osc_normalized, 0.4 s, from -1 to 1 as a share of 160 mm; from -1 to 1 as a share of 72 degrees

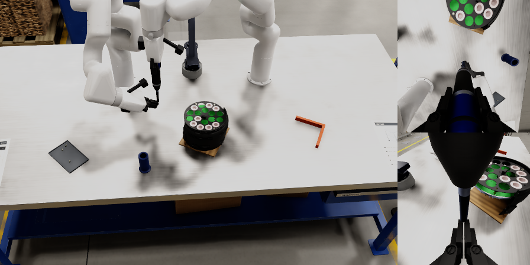R 357 -192 147, -22 83 -51, 97 25 0, 2. L 352 -164 343, 0 0 -100, 98 -17 0, 34. Camera 1558 -116 1337, -65 7 -75, 8 100 2

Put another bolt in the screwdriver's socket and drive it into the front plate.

[0.001, -0.001, -0.008, 0.000, 0.000, 0.000, 0.62, 0.000, 0.000, 0.000, 0.000, 0.000, 0.000, 1.00]
